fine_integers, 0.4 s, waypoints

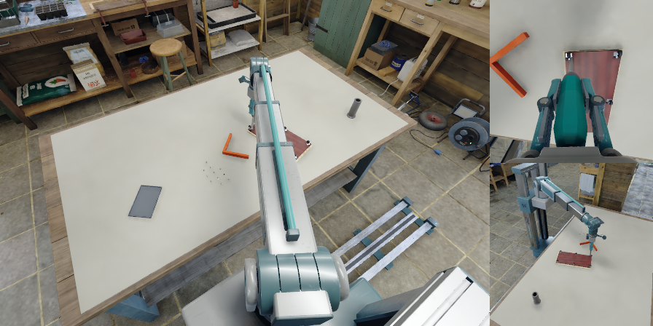R 755 -395 148, 4 3 -100, 26 -97 -2, 28. Base. Camera 17 130 902, 51 -33 -79, -54 -84 0
75450,-39470,14776,-30868,-4028,-695,2794,0,0,0

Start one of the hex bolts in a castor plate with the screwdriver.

75533,-39521,14871,-30894,-4015,-706,0,0,-4,0
